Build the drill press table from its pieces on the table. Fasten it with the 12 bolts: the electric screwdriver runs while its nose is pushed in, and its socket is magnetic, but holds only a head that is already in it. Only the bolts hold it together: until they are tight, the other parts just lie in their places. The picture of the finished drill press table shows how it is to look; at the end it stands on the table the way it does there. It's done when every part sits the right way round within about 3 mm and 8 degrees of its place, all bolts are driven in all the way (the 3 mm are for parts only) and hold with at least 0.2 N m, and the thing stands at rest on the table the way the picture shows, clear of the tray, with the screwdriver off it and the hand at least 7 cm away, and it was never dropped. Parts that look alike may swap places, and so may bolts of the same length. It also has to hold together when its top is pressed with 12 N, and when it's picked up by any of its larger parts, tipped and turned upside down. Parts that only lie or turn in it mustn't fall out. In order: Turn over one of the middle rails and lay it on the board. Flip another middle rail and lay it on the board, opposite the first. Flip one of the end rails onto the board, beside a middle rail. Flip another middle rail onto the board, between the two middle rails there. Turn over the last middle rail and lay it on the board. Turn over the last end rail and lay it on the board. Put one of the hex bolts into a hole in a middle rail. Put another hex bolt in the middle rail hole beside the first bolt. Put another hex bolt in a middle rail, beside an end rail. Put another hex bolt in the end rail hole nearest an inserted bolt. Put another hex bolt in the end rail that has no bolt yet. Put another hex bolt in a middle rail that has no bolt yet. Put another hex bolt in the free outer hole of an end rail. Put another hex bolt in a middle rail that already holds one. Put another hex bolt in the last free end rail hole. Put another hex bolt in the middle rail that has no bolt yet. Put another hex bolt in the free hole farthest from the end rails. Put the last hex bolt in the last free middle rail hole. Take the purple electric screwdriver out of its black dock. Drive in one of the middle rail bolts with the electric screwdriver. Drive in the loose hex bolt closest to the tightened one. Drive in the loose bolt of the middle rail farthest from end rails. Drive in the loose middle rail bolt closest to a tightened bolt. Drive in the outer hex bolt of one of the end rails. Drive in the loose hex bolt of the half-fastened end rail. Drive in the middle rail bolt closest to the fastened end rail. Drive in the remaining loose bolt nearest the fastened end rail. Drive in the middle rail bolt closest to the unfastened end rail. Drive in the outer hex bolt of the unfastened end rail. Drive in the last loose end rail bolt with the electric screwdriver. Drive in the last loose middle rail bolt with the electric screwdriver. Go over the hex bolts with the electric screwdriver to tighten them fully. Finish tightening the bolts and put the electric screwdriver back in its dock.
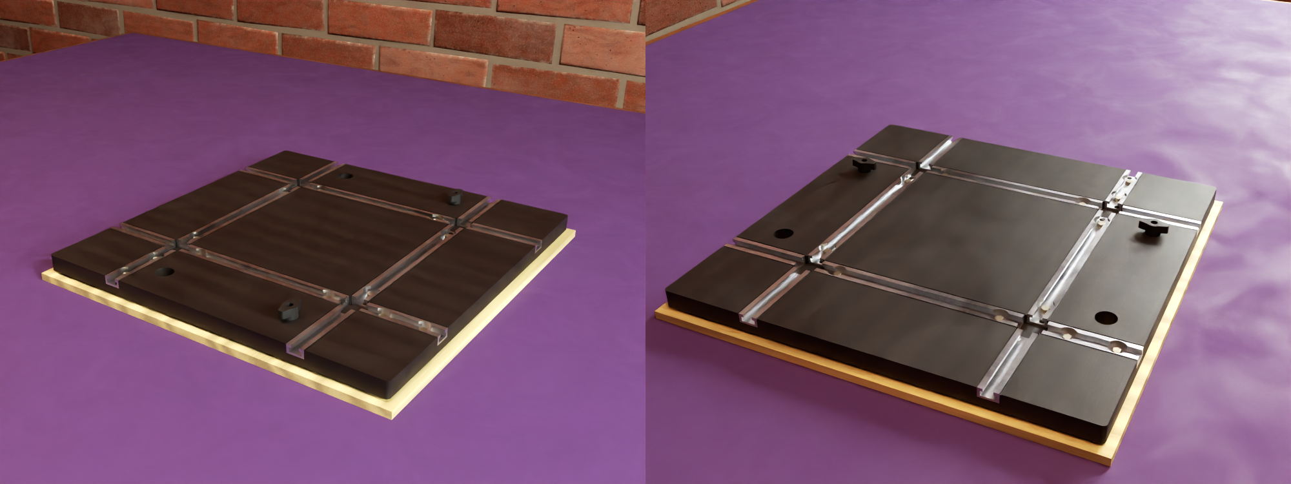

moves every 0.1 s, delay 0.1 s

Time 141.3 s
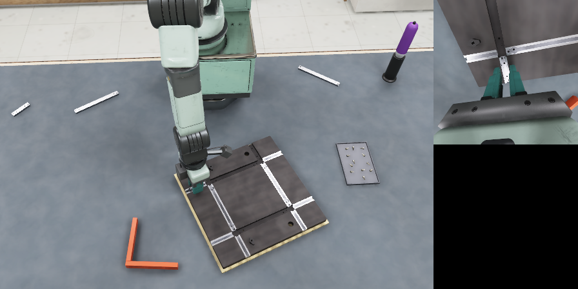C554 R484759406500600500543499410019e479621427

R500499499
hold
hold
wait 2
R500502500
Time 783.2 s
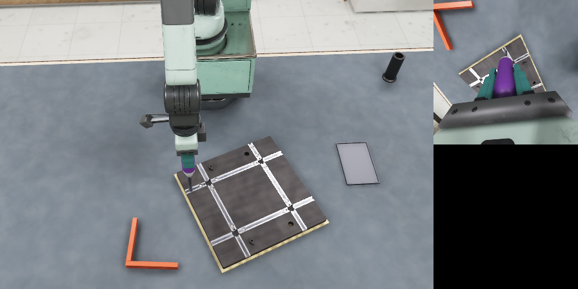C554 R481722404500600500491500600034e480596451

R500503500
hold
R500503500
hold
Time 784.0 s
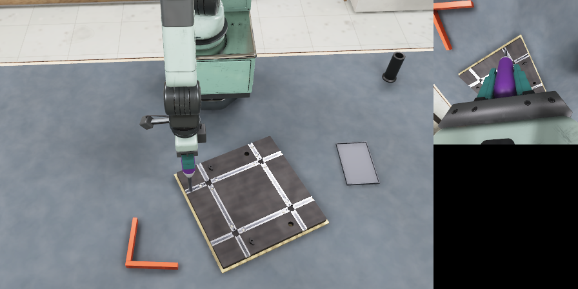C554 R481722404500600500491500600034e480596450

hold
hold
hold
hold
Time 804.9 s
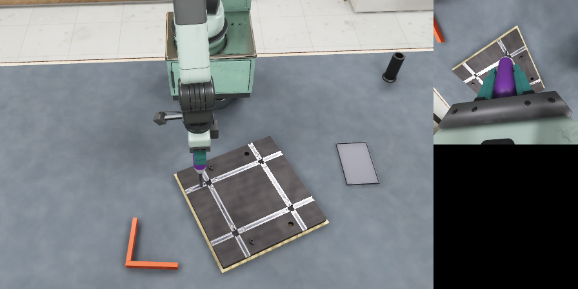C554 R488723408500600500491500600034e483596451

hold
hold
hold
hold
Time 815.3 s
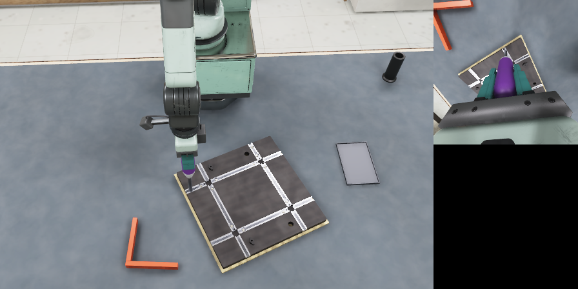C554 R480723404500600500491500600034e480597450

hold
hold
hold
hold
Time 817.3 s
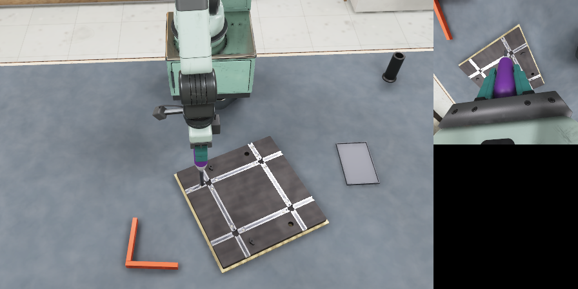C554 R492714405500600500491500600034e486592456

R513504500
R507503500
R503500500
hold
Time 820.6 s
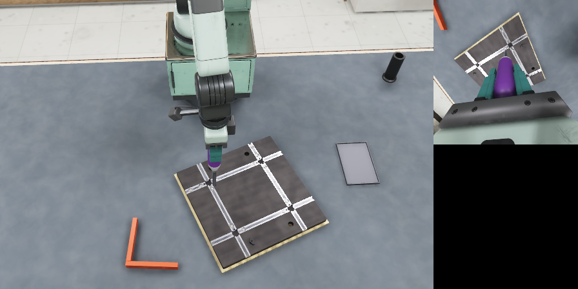C554 R497716405500600500491500600034e488593455

R494508498
R497507499
R500505500
R500503500
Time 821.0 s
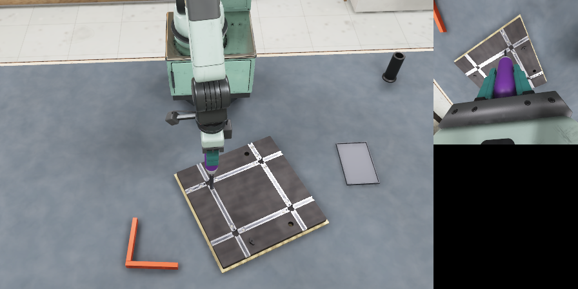C554 R495720405500600500491500600034e487595452

R500502500
R500501500
R500501499
R499501499
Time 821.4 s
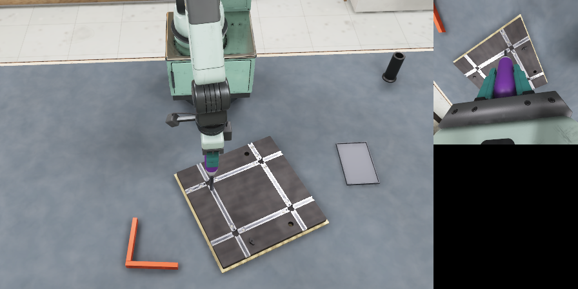C554 R495721404500600500491500600034e487596451

R499501498
R499501498
R499500499
R500499500
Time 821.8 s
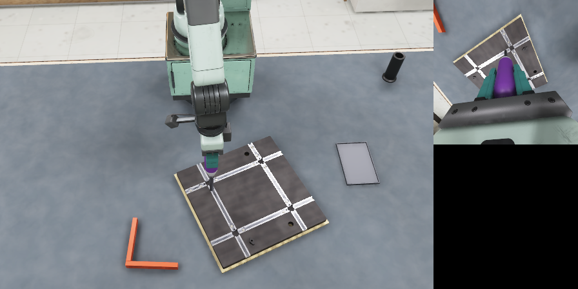C554 R495721404500600501491499600034e487596451

R501499501
R502499502
R502499503
hold
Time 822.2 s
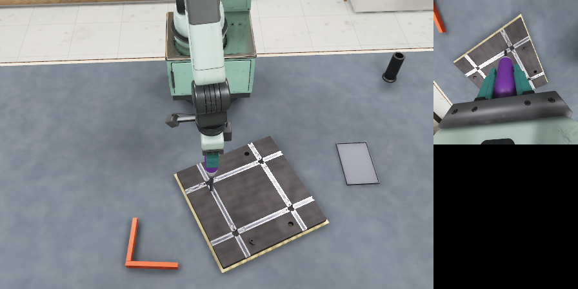C554 R495721404500600500491500600034e488595451

R501500501
R500501500
R500502500
R500503501
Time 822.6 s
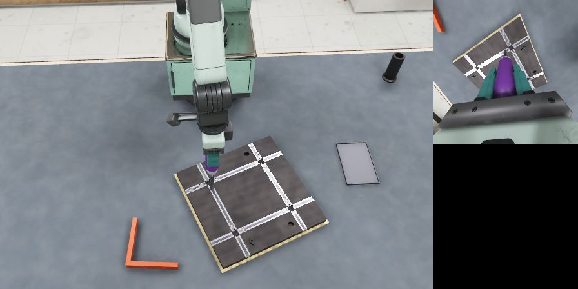C554 R496721405500600500491500600034e488596451

R500504501
R500505501
R500505500
R500505500
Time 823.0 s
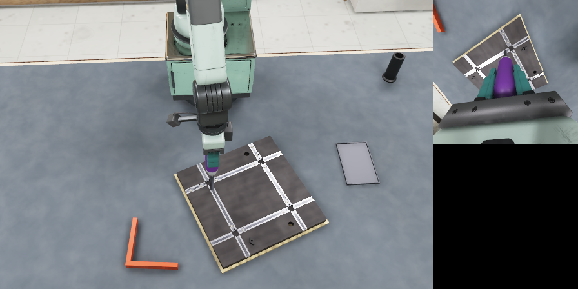C554 R496722405499600500491500600034e488596451

hold
hold
R500503500
hold
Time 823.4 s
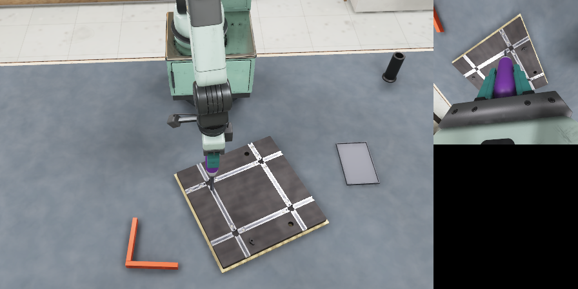C554 R496722405499600500491500600034e488596450

hold
hold
R500503500
hold
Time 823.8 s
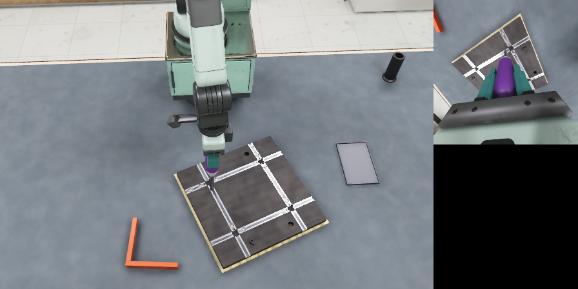C554 R496722405499600500491500600034e488596450

hold
hold
hold
hold
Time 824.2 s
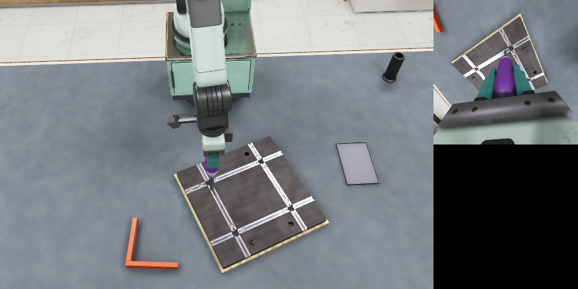C554 R496722405499600500491500600034e488596450

hold
hold
R499503500
R499504500
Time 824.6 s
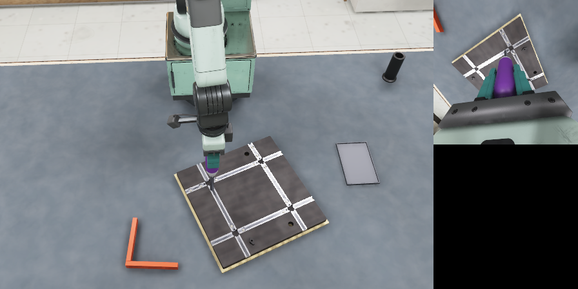C554 R496722405499600500491500600034e488596450

hold
hold
hold
R500504501
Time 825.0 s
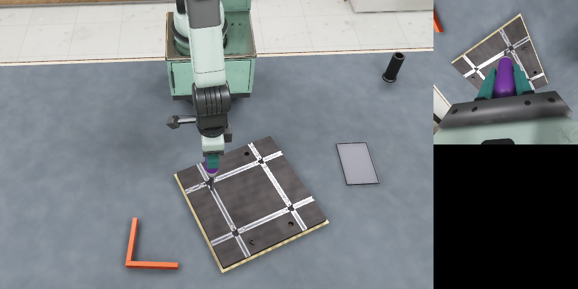C554 R496723405500600500491500600034e488597450

hold
hold
R500503500
R500504500
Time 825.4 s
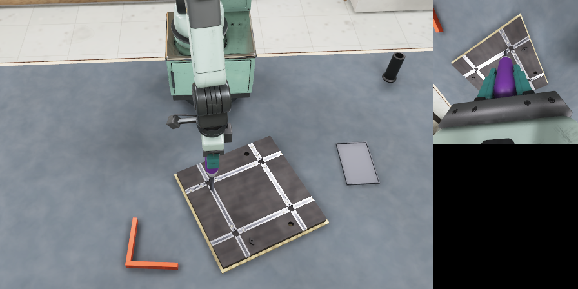C554 R496723405500600500491500600034e488597450

hold
hold
hold
hold
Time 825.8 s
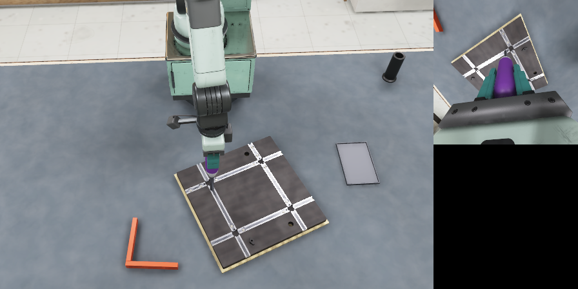C554 R496723405500600500490500600034e488597450

hold
hold
hold
R500502500
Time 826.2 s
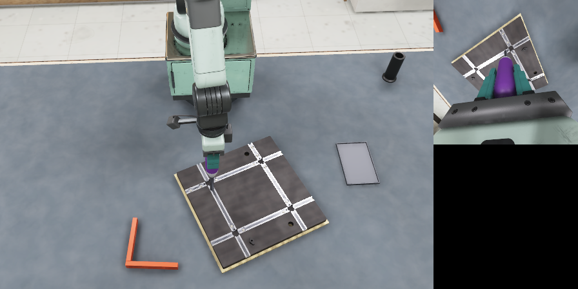C554 R496723405500600500491500600034e488597450

R500500500
R500499500
R500499500
R500501500
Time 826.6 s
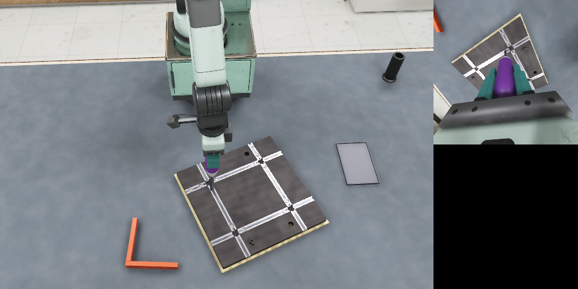C554 R496722405500600500491500600034e488596450

R500503500
R500505500
R500505500
R500504500
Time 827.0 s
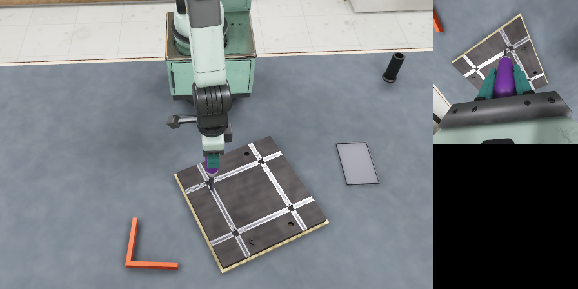C554 R496723405500600500490500600034e488597450

hold
hold
hold
hold
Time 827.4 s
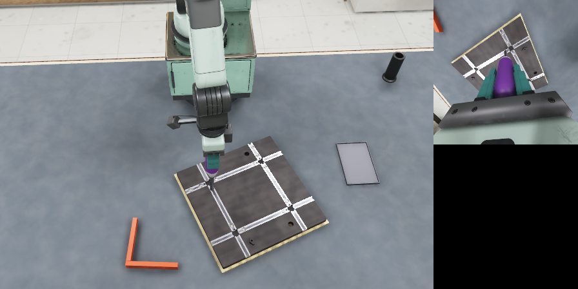C554 R496723405500600500491500600034e488597450

hold
hold
hold
hold
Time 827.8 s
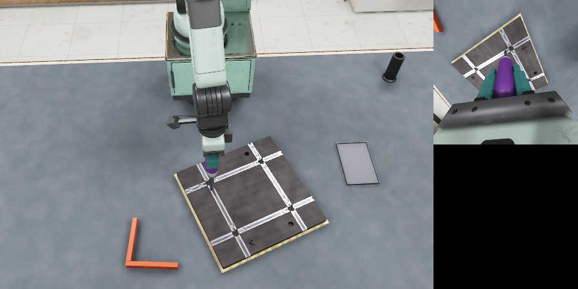C554 R496723405500600500491500600034e488597450

hold
hold
hold
hold
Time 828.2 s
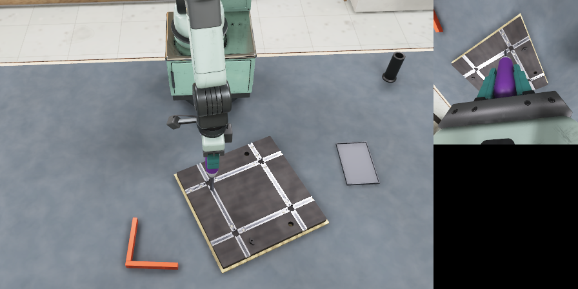C554 R496723405500600500491500600034e488597450

hold
hold
hold
hold
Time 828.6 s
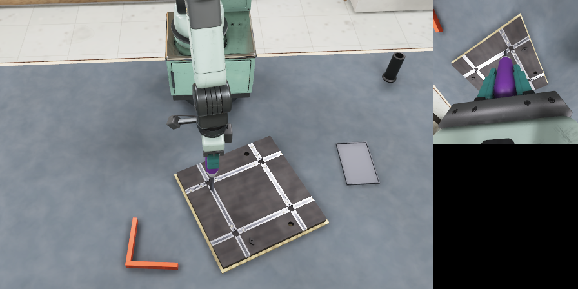C554 R496723405500600500491500600034e488597450

hold
hold
hold
hold
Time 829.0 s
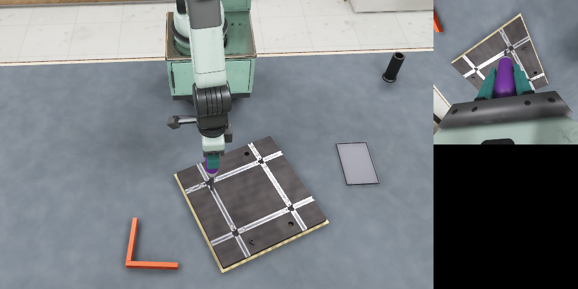C554 R496723405500600500491500600034e488597450

hold
hold
hold
hold
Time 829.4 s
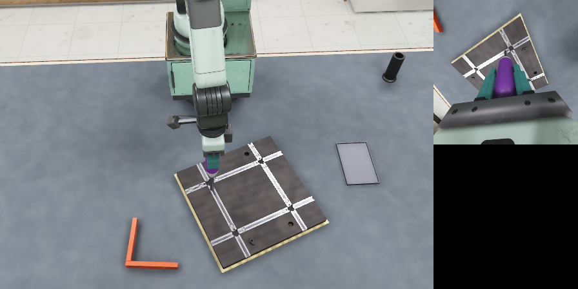C554 R496723405500600500491500600034e488597450

hold
hold
hold
hold
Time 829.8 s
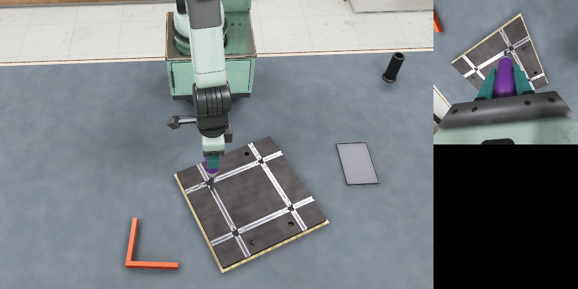C554 R496723405500600500491500600034e488597450

hold
hold
hold
hold
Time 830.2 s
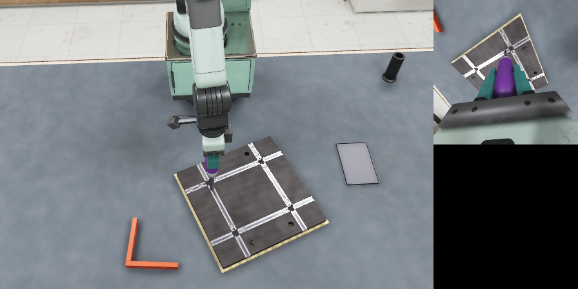C554 R496723405500600500491500600034e488597450

hold
hold
hold
hold
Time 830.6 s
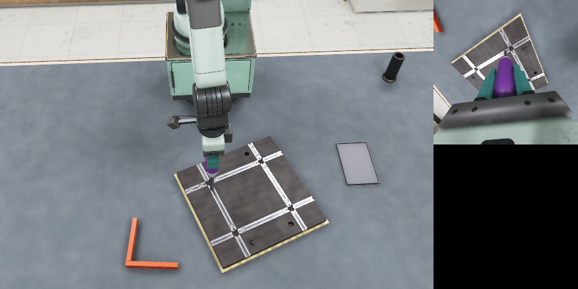C554 R496723405500600500491500600034e488597450

hold
hold
hold
hold
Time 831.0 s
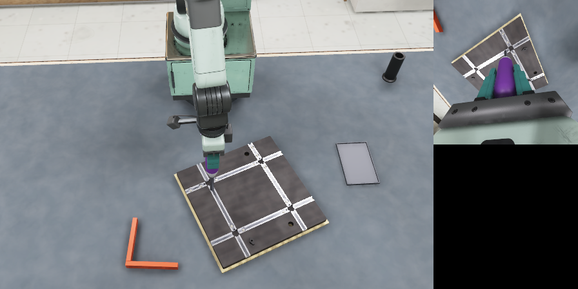C554 R496723405500600500491500600034e488597450

hold
hold
hold
hold
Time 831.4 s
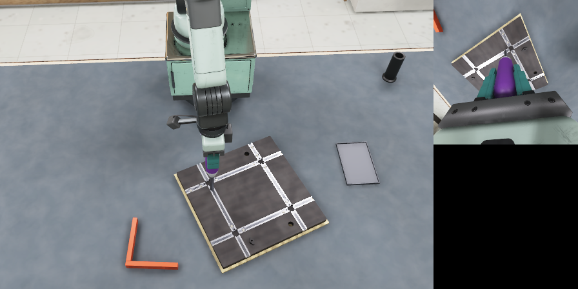C554 R496723405500600500491500600034e488597450

hold
hold
hold
hold
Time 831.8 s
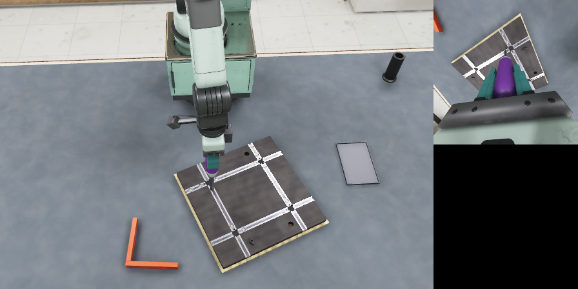C554 R496723405500600500491500600034e488597450

hold
hold
hold
hold
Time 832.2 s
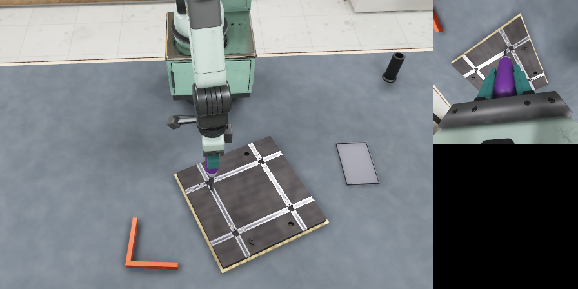C554 R496723405500600500491500600034e488597450

hold
hold
hold
hold
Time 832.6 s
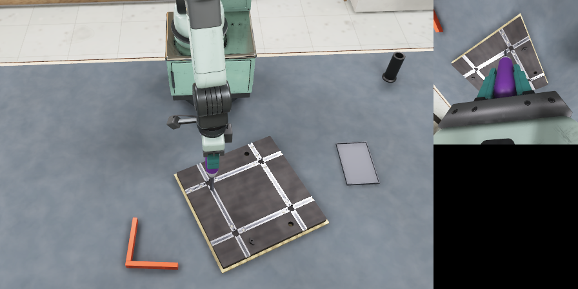C554 R496723405500600500491500600034e488597450

hold
hold
hold
hold
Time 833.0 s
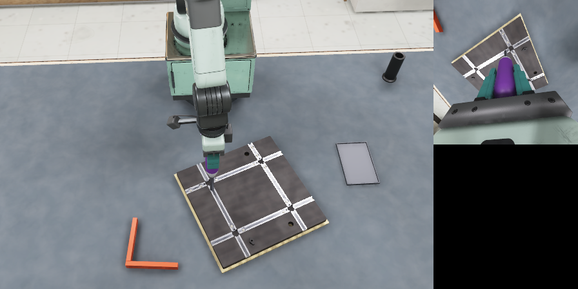C554 R496723405500600500491500600034e488597450

hold
hold
hold
hold
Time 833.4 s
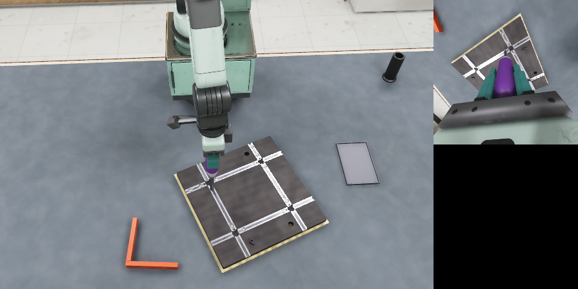C554 R496723405500600500491500600034e488597450

hold
R500501500
R500496500
R501488503
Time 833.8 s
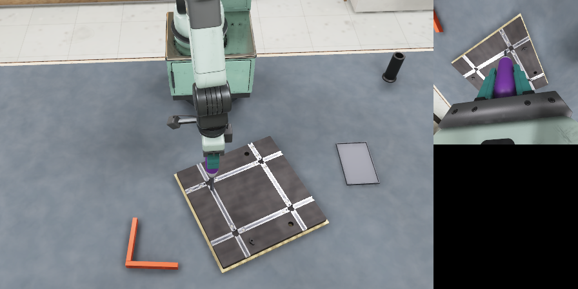C554 R496722405500600500491500600034e488596450

R503479506
R506477512
R509487517
R509497517
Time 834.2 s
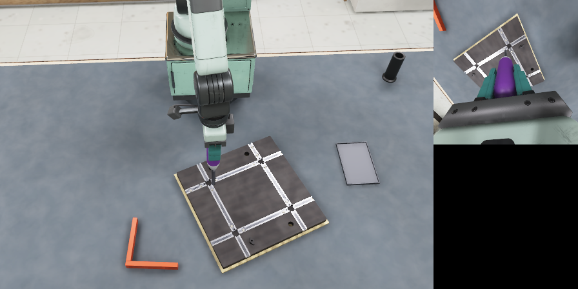C554 R497715409500600500491500600034e488591458

R506501511
R503502505
hold
hold
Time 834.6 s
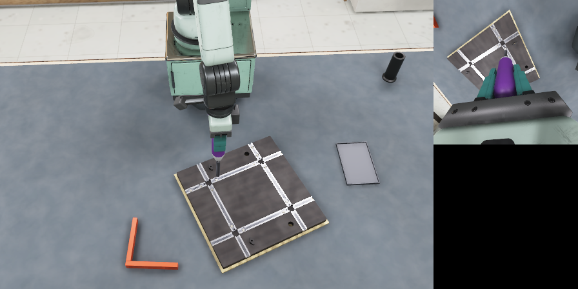C554 R500716413500600500491500600034e489591459

R500499500
hold
hold
hold
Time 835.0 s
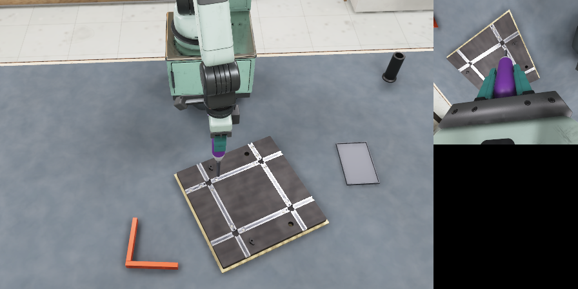C554 R500716413500600500491500600034e489591459

hold
hold
hold
hold
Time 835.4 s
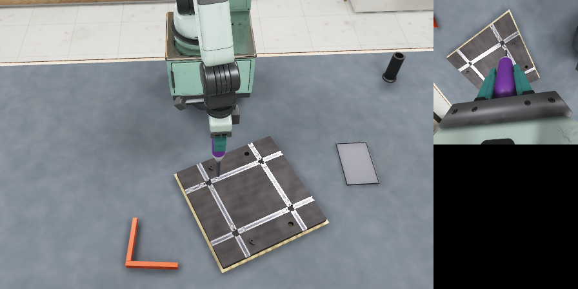C554 R500716413500600500491500600034e489591459

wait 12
R499500500
R496504500
R494508500
R496508500
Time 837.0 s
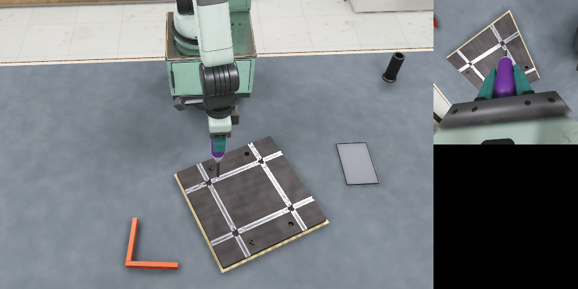C554 R499717413500600500491500600034e489592457

R499506500
R500504500
R501503500
R500501500
